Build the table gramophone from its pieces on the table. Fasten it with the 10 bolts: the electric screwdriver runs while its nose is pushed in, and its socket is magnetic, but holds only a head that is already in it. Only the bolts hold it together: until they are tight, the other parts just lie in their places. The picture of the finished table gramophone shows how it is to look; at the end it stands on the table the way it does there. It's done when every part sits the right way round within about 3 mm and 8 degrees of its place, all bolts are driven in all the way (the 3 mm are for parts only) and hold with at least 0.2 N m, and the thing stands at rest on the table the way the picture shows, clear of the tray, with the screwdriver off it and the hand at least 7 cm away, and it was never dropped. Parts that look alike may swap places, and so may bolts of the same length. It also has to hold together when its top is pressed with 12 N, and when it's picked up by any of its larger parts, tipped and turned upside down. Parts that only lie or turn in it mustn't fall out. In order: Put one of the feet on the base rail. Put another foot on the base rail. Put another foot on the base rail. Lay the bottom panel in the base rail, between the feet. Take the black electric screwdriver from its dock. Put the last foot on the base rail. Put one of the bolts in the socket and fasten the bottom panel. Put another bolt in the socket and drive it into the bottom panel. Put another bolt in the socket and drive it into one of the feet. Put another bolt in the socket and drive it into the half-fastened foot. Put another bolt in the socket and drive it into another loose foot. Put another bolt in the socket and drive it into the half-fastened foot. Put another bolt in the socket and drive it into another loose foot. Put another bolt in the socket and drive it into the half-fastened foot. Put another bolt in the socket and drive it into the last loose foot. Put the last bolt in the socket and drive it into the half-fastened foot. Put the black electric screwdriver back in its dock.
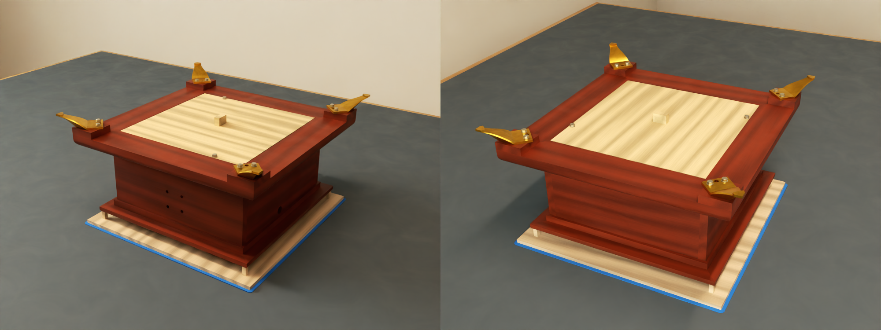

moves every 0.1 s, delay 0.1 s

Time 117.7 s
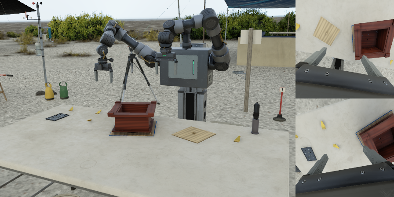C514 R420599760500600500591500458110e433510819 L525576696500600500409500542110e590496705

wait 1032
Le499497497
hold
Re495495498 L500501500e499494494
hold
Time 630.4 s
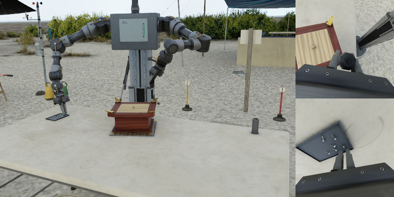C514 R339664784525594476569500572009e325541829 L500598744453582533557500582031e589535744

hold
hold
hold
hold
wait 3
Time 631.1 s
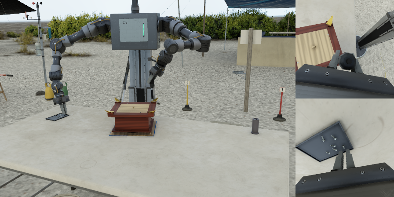C514 R339664784525594476569500572009e325541829 L500598744453582533557500582031e589535744

hold
hold
hold
hold
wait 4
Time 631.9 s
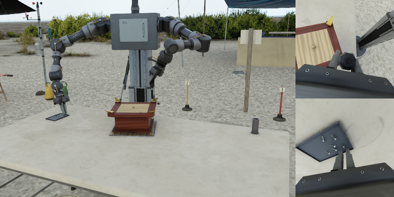C514 R339664784525594476569500572009e325541829 L500598744453582533557500582031e589535744

hold
hold
hold
hold
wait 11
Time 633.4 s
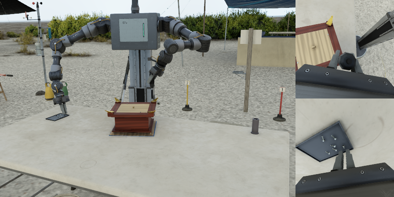C514 R339664784525594476569500572009e325541829 L500598744453582533557500582031e589535744

hold
hold
hold
hold
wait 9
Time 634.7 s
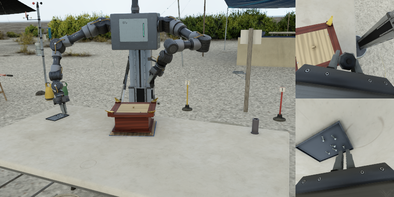C514 R339664784525594476569500572009e325541829 L500598744453582533557500582031e589535744

hold
hold
hold
hold
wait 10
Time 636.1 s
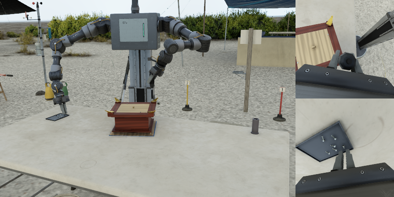C514 R339664784525594476569500572009e325541829 L500598744453582533557500582031e589535744

hold
hold
hold
hold
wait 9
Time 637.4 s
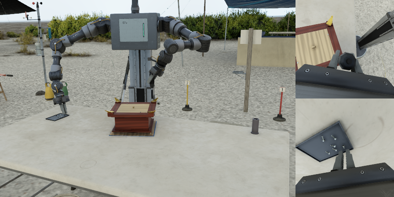C514 R339664784525594476569500572009e325541829 L500598744453582533557500582031e589535744

hold
hold
hold
hold
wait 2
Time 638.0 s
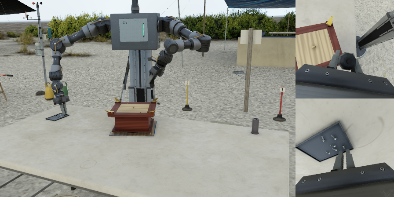C514 R339664784525594476569500572009e325541829 L500598744453582533557500582031e589535744

hold
hold
hold
hold
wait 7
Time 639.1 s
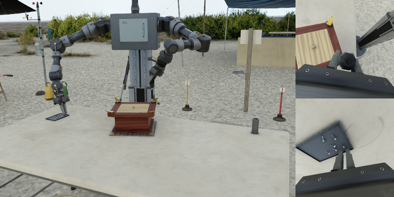C514 R339664784525594476569500572009e325541829 L500598744453582533557500582031e589535744

hold
hold
hold
hold
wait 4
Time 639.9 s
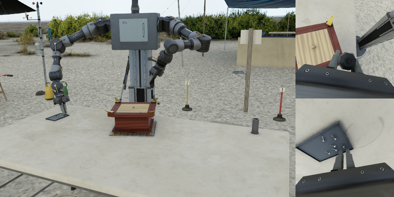C514 R339664784525594476569500572009e325541829 L500598744453582533557500582031e589535744

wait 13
R500501500 L500500500
R499503500500501500500 L499501501
R500506500 L499502501500500501500
R500506500 L500503501
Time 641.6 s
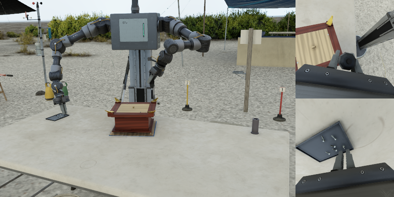C514 R339665784525594476570500572009e325542828 L500599744453582533557500582031e589535744

R500506500 L500502500
R500504500 L500502499
R500503501
R500502501 L502500499
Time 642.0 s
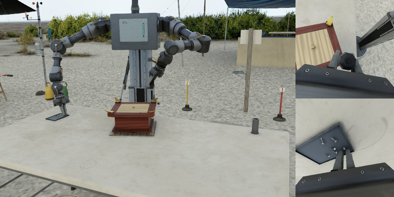C514 R339667784525594476570500572009e326544828 L500600744452581534557500582031e589536744

R500502501500500500491 L502499500
L502499501
L500500502
L498500501
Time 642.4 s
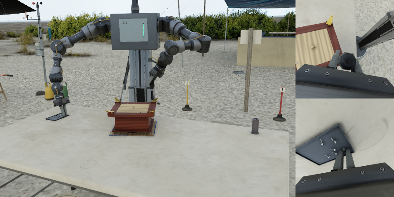C514 R339668784524594476570500572002e326544828 L500600744452581533557500582031e589536745

L497499500
L499499498
hold
L501499500
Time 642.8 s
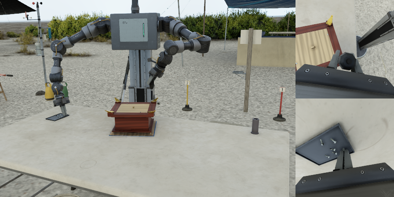C514 R339668784525594476570500572002e326544828 L500600744452581534557500582031e588536744

hold
L501500500
hold
hold
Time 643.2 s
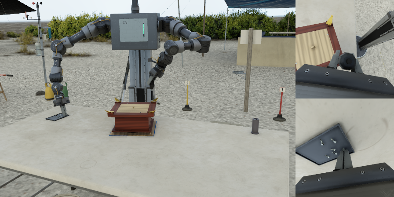C514 R339668784524594476570500572002e326544828 L500600744452581533557500582031e589536745

hold
hold
hold
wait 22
R500498499 L500500500
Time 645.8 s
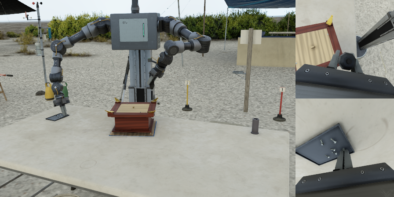C514 R339668784525594476570500572002e326544828 L500600744452581534557500582031e589536745

R502493499499499500500 L500503500
R505487495497495501500 L500505500
R512480489494487502500 L500505499
R520476481489478503500 L500504499
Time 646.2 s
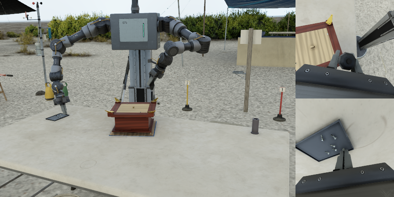C514 R341663782525593474564504577002e325541829 L500602744452581534557500582031e588537745

R530476472484470505500 L500506500499500500500
R536479467481465507500 L500506500
R539480466479462508500
R539480466478462509500e502497486
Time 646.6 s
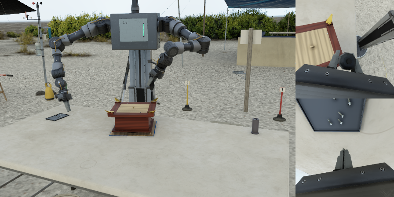C514 R354654771531589465523529593002e324538826 L500602744452581534557500582031e588537745

R540479465476463511500
R541479464476465512500 L501504500
R541478465475465514500
R541478465474465515500
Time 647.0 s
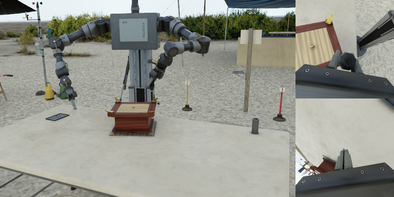C514 R370646756536581454471557577002e326538820 L500603744452581533557500582031e588537745

R540478466474467515500 L500504500
R540477465474468516500e508502478
R539477465473469518500
R540476465473470519500
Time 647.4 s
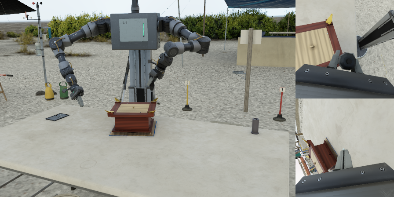C514 R385637743542572444431565532002e328539812 L500603744452581533557500582031e588537745

R540476466472471520500 L500504500
R539476466471472520500
R539476465471473521500e516503472
R539477465471475522500 L500505500
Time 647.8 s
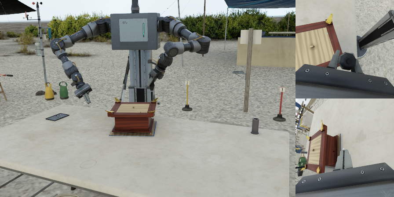C514 R401627729546561435413544479002e334541802 L500603744452581533557500582031e588537745

R537480466472477522500
R533484471475480520500
R524487477480486516500
R515492486487492510500
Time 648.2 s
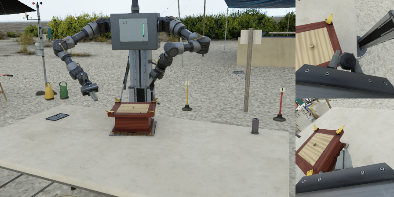C514 R414620717549551429416506446002e340542792 L500603744452581534557500582031e588537745

hold
R502499498
R500500499500500500500
hold
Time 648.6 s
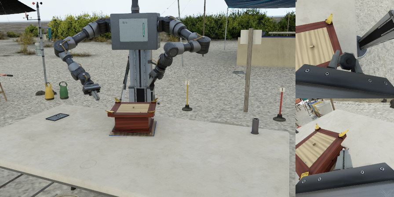C514 R416619716549549428417500444002e342543791 L500603744452581533557500582031e588537745

L501505500
hold
hold
L500505500
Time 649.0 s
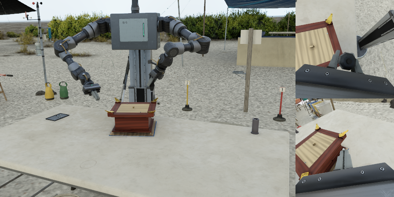C514 R416619715549549428417500444002e342543791 L500603744452581533557500582031e588537745

hold
hold
L500505500
hold
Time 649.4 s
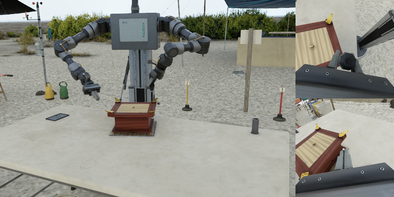C514 R416619715549549428417500444002e342543791 L500603744452581533557500582031e588537745

L501505500
hold
hold
L500505500
